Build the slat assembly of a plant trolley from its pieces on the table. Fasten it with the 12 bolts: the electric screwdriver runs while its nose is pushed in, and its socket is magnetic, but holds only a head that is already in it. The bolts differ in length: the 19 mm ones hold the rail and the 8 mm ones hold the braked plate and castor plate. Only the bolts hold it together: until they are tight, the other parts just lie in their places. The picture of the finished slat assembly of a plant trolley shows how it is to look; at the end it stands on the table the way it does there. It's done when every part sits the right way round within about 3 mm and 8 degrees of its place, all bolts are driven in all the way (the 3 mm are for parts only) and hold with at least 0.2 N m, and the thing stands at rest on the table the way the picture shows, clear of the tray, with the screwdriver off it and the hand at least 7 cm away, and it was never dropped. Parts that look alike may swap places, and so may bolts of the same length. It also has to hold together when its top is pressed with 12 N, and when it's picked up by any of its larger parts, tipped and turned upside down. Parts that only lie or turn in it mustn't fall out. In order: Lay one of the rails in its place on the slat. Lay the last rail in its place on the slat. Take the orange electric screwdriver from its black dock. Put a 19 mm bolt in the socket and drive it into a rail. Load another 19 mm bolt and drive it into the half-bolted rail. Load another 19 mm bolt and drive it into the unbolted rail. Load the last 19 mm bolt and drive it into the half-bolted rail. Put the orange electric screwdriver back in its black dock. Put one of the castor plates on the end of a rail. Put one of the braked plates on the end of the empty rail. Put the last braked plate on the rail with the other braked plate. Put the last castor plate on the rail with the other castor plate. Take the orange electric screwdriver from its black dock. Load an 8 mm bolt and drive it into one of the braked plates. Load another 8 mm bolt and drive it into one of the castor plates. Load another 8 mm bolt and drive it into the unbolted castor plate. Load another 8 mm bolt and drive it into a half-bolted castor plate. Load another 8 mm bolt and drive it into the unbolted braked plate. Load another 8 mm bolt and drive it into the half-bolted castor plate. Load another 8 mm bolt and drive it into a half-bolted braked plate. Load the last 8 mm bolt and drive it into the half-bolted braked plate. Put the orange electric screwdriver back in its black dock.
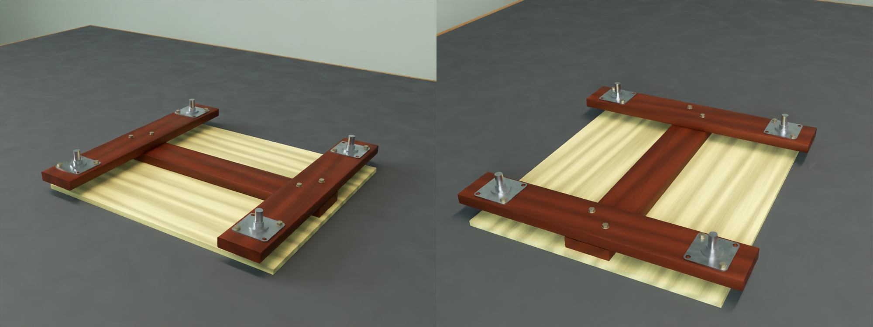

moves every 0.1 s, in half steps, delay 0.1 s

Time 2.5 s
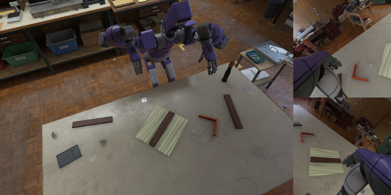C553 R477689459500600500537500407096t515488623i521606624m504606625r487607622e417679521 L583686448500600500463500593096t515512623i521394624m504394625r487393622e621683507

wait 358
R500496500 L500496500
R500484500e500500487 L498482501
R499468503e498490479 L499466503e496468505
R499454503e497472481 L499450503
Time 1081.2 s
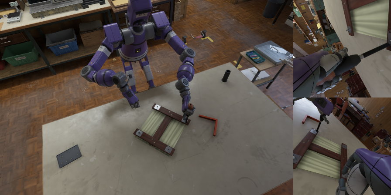C553 R469738415499600499565500424005t517533606i518561608m506544574r490540566e389710466 L568736391574534442564491576000t565404579i521470574m506474567r489474563e568712508

hold
hold
hold
hold
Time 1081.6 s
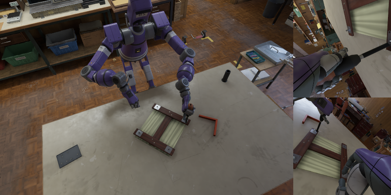C553 R469738415499600499565500424005t517533606i518561608m506544574r490540566e389710466 L568737391574534442564491576000t565404579i521470574m506474567r489474563e568712507

L500510500
hold
hold
hold
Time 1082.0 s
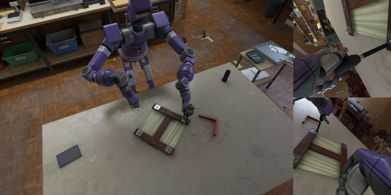C553 R469738415499600499565500424005t517533606i518561608m506544574r490540566e389710466 L568737391574534442564491576000t565404579i521470574m506474567r489474563e568712507

hold
hold
hold
Lr500497495
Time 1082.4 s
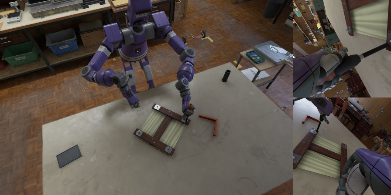C553 R469738415499600499565500424005t517533606i518561608m506544574r490540566e389710466 L568737391574534443564491577000t565404579i521470573m506474566r489474562e568712507

Li500500496
L500510500
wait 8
L500506500
L500504500
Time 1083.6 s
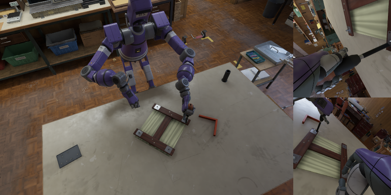C553 R469738415499600499565500424005t517533606i518561608m506544574r490540566e389710466 L568737391574534442564491576000t565404579i521470573m506474566r489474562e568712507

L498502501
L498502501
hold
L500504500
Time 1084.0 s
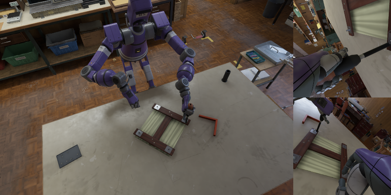C553 R469738415499600499565500424005t517533606i518561608m506544574r490540566e389710466 L568736391574534442564491576000t565404579i521470573m506474566r489474562e568712507

hold
hold
hold
hold
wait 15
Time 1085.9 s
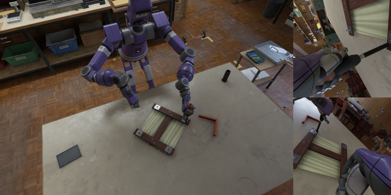C553 R469738415499600499565500424005t517533606i518561608m506544574r490540566e389710466 L568736391574534442564491576000t565404579i521470573m506474566r489474562e568712507

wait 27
L500502500
L500500500
hold
L500498500
hold
hold
L500496500
hold
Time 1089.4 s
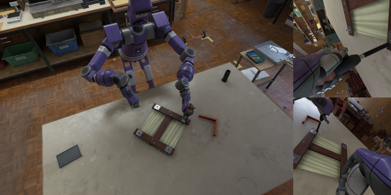C553 R469738415499600499565500424005t517533606i518561608m506544574r490540566e389710466 L568736391574534442564490576000t565404579i521470573m506474566r489474562e568712508

hold
L500494500
hold
hold
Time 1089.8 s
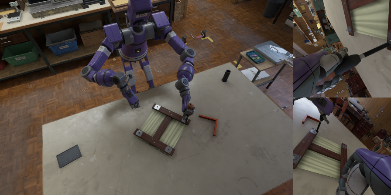C553 R469738415499600499565500424005t517533606i518561608m506544574r490540566e389710466 L568736391574533442564490576000t565404579i521470573m506474566r489474562e568712508

L500494500
hold
L500498500
hold
L500496500
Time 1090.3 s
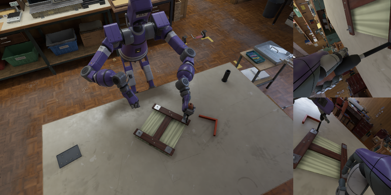C553 R469738415499600499565500424005t517533606i518561608m506544574r490540566e389710466 L568735390574533442564491576000t565404579i521470573m506474566r489474562e568712507

hold
hold
hold
L499496503
hold
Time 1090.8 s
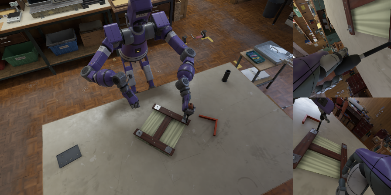C553 R469738415499600499565500424005t517533606i518561608m506544574r490540566e389710466 L568735390574533442564491576000t565404579i521470573m506474566r489474562e568711507

L500496500
L500496500
hold
L500498500
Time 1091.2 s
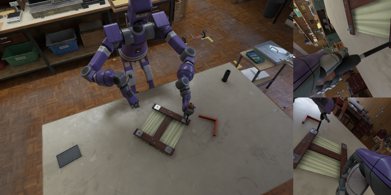C553 R469738415499600499565500424005t517533606i518561608m506544574r490540566e389710466 L568734391574533442564491576000t565404579i521470573m506474566r489474562e569711507

hold
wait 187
L498496501
L498488501e506488499
L501472502
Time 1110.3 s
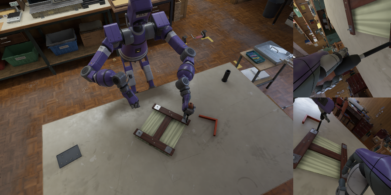C553 R469738415499600499565500424005t517533606i518561608m506544574r490540566e389710466 L568734390574533442564491576000t565404579i521470573m506474566r489474562e569711507

L500452504
R500498500 L497430511
L494420528501502502500
L492418549501504502500
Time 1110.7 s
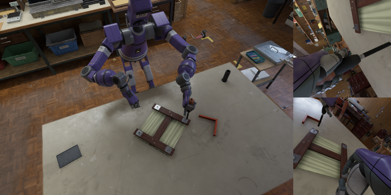C553 R469738415499600499565500424005t517533606i518561608m506544574r490540566e389710466 L568722392574533442564491576000t565404579i521470573m506474566r489474562e571706508

L486432573500506500500
L480450590500508500500e554480560
L478462595501508502500
L480466594501506502500
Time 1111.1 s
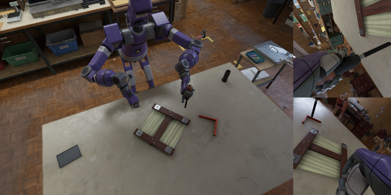C553 R469738415499600499565500424005t517533606i518561608m506544574r490540566e389710466 L564709408571533438568491573000t565404579i521470573m506474566r489474562e581701517

L483476584501506502500
L486480573501506502500
L490484559501504502500
L492488545501502502500
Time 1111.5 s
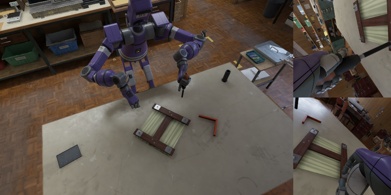C553 R469738415499600499565500424005t517533606i518561608m506544574r490540566e389710466 L561704424568533434571491570000t565404579i521470573m506474566r489474562e589699529

L493492531e508488520
L496496518
L499498507
hold
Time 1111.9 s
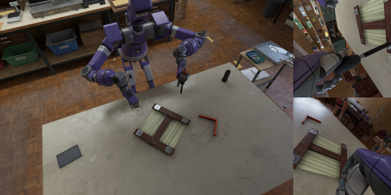C553 R469738415499600499565500424005t517533606i518561608m506544574r490540566e389710467 L560703431567533434572492569000t565404579i521470573m506474566r489474562e591697534

hold
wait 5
B500497500
B500493500
B500488500
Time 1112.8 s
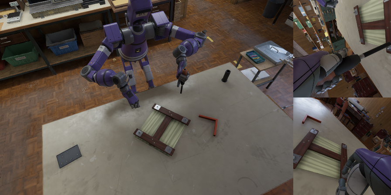C553 R469738415499600499565500424005t517533606i518561608m506544574r490540566e389710466 L560703431567533434572492569000t565404579i521470573m506474566r489474562e591697534

L496498500502502499500 B500483500
B500479500
B500475500
B500471500
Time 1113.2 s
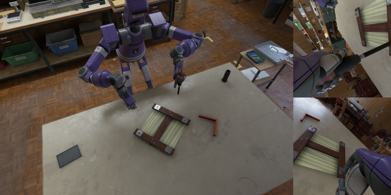C553 R463738412499600499565500424005t517533606i518561608m506544574r490540566e383710464 L553702429567533433572491568000t565404579i521470573m506474566r489474562e585697532

B500468500
B500466500
B500465500
B501463500
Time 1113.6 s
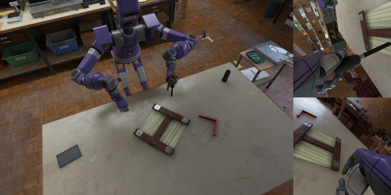C553 R450738407499600499565500424005t517533606i518561608m506544574r490540566e370710459 L541702424567533433573491568000t565404579i521470573m506474566r489474562e573697527

B501462500
B500462500
B500462500
B500464500
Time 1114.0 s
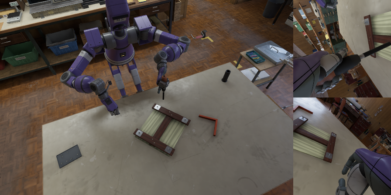C553 R435738401499600499565500424005t517533606i518561608m506544574r490540566e355710453 L526703418567533433573491568000t565404579i521470573m506474566r489474562e558697521

B500466500
B500468500
B500471500
B500474500
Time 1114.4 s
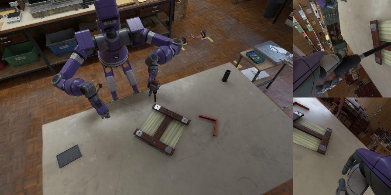C553 R421738396499600499565500424005t517533606i518561608m506544574r490540566e342710448 L512702413567533433572491568000t565404579i521470573m506474566r489474562e544697516

B500479500
L503500501 B500483500
B500488500
B500492500
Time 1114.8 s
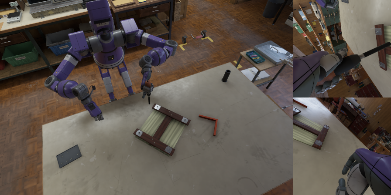C553 R412738393499600499565500424005t517533606i518561608m506544574r490540566e332710445 L503702409567533433572491568000t565404579i521470573m506474566r489474562e535697513

hold
hold
hold
hold
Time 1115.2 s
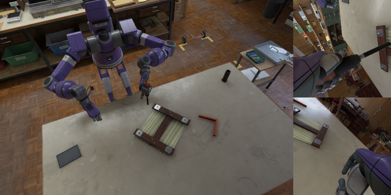C553 R410738392499600499565500424005t517533606i518561608m506544574r490540566e331710444 L501703408567533433572491568000t565404579i521470573m506474566r489474562e533697512

hold
hold
hold
hold
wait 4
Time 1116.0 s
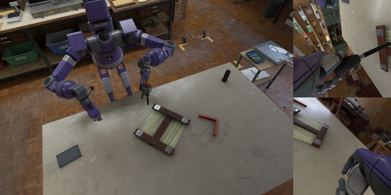C553 R410738392499600499565500424005t517533606i518561608m506544574r490540566e331710444 L501703409567533433572491568000t565404579i521470573m506474566r489474562e533697512

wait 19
R497500499 L500496500
R490504494500502500500 L500488500
R480510488500508500500 L497482499
R466520479501516497500 L488480495500502500500
R453528471501522497500 L482486491
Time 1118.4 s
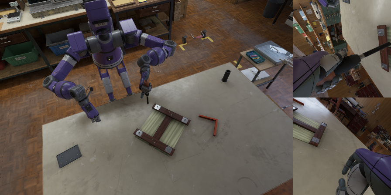C553 R408739390499600499562500422005t517533606i518561608m506544574r490540566e330710445 L501700408567533433573491568000t565404579i521470573m506474566r489474562e533696512

R443532465501530497500 L480504488501504502500
R439534462501536497500 L482518487
R439534462501538497500 L486518491
R440536459501538497500 L491512496500502500500
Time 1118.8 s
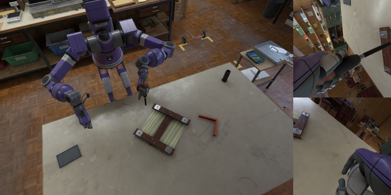C553 R396746383501600500542500409005t517533606i518561608m506544574r490540566e325711449 L497702406565533432574491567000t565404579i521470573m506474566r489474562e531696508

R436536459501538497500 L495504498
R434536460501540497500
R436530459500538496500
R433530454500538496500e497500504
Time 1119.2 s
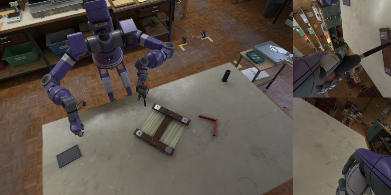C553 R382754374504600501515500401005t517533606i518561608m506544574r490540566e323712451 L496703405565533431575491566000t565404579i521470573m506474566r489474562e531697508

R434524456499538498500
R435518458499538498500
R435512458498538496500
R432508457498538496500
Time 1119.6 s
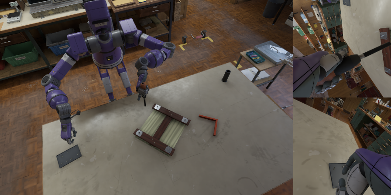C553 R368759365507600499487500401005t517533606i518561608m506544574r490540566e323713451 L496703405565533431575491566000t565404579i521470573m506474566r489474562e531697508

R438510460499534498500
R445518464499530498500
R454530468499524498500
R461540473497518499500
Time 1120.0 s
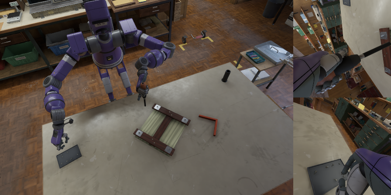C553 R355762356509600497463501407005t517533606i518561608m506544574r490540566e326714449 L496703405565533431575491566000t565404579i521470573m506474566r489474562e531697508

R475544482498510501500
R484540490
R489530497500502500500
R493518499
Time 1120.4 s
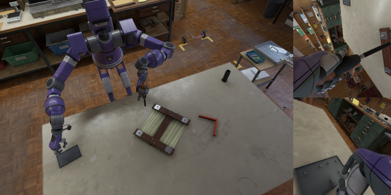C553 R350770353509600496457500410005t517533606i518561608m506544574r490540566e330717448 L496703405565533431575491566000t565404579i521470573m506474566r489474562e531697508

hold
R500502500
hold
hold
hold
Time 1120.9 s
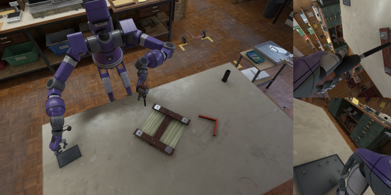C553 R349772353509600496457500410005t517533606i518561608m506544574r490540566e331718448 L496703405565533431575491566000t565404579i521470573m506474566r489474562e531697508

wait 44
R502502499t500501500i500499500
R505508497500498500500
R512514496498496501500i500500501
R519522492498494501500t500502499i500498499m500500499r500501499
R520528492500494500500t501503498i501497498m500500497r500500497
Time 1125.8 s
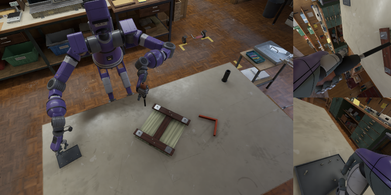C553 R351774352508600496459500409004t517534606i518561608m506544574r490540566e332718448 L496703405565533431575491566000t565404579i521470573m506474566r489474562e531697508

R517526493499494498500i501496498r500500497
R510520497t500502499m500500497r500500497
R504516500m500500497r500500497
R502512499t500502500m500500497r500500497
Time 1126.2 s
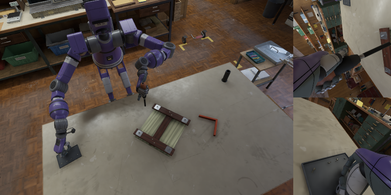C553 R354779351509599496462500408000t518537604i519558606m506544571r490540563e335720447 L496703405565533431575491566000t565404579i521470573m506474566r489474562e531697508

R500510500i500499500m500500497r500500497
R500506500i500499500m500500497r500501498
Rt499498502i499501502m500500503r500500503
Rr500499506
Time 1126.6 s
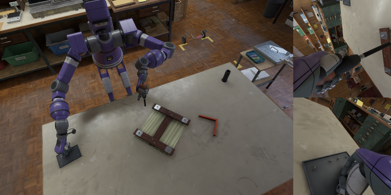C553 R354781350509599496462500408000t518538605i519556606m506544567r490541559e336721447 L496703405565533431575491566000t565404579i521470573m506474566r489474562e531697508

Rr500499506
Rm500500502r500500504
Rt500499500m500500502
Rm500500502
Rm500500502
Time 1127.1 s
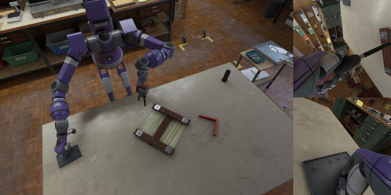C553 R354781350509599496462500408000t517536606i518558608m506543572r490540566e336721447 L496703405565533431575491566000t565404579i521470573m506474566r489474562e531697508

R500500500m500500502
hold
R500502500
hold
R500502500
R500502500
hold
R498502501
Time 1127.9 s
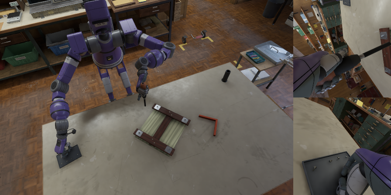C553 R354781350509599495462499408000t517536606i518558608m506543573r490540566e337721447 L496703405565533431575491566000t565404579i521470573m506474566r489474562e531697508

Rt501500500
R496504502
R496502502
R496502502i500501500
Rt499502500i500498500
Rt499504500i500496500
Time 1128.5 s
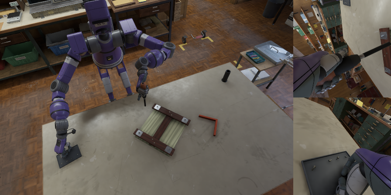C553 R354781351509599496462499408000t518536606i518558607m506543574r490540566e336721447 L496703405565533431575491566000t565404579i521470573m506474566r489474562e531697508

hold
Ri500496500
Rt500503500i500496500
hold
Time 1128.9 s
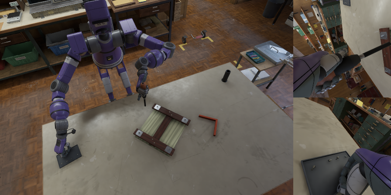C553 R354781351509599496462499408000t517539606i519554607m506543574r490540566e336721447 L496703405565533431575491566000t565404579i521470573m506474566r489474562e531697508

Rt500501500
Ri500498499r500500499
Rt501502498i501497498m500500498r500500497
Rm500500497e522536511
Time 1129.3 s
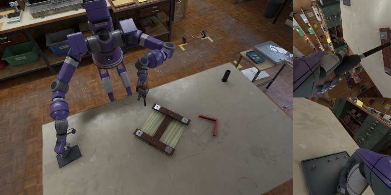C553 R353781351509599495462499408000t517540606i519553608m506543573r490540566e336721447 L496703405565533431575491566000t565404579i521470573m506474566r489474562e531697508

Rt501503498i501496498m500500497r500500497
Rt500504498m500500497r500500497
Rm500500497r500500497
R500496500m500500497r500500497
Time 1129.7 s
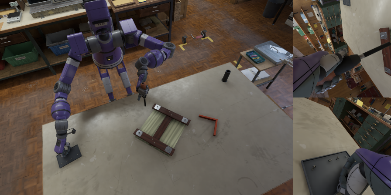C553 R354781351509599496462500408000t518540606i520552607m506543570r490540562e339726448 L496703405565533431575491566000t565404579i521470573m506474566r489474562e531697508

R500492500m500500497r500501497
R500486500m500500497
R500482500m500501498
R500476500m500501498r500501499
